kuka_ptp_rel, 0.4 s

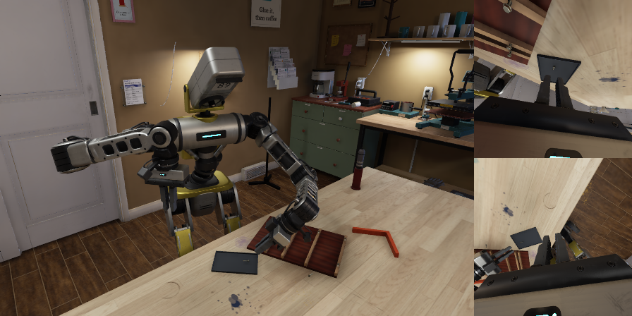R joints 97 55 -77 114 -79 105 96, 386 -223 256, 0 0 -100, -57 -82 0, 11. L joints 51 22 -51 76 -90 94 -82, 435 42 63, -36 -53 -77, 82 -57 0, 12. Torso joints 366. Base. Camera 1121 -346 679, -85 38 -36, 41 91 0

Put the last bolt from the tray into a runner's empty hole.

L: PTP_REL {A1 -0.23, A2 -0.24, A3 -0.21, A4 -0.16, A5 -0.24, A6 -0.37, A7 -0.10}
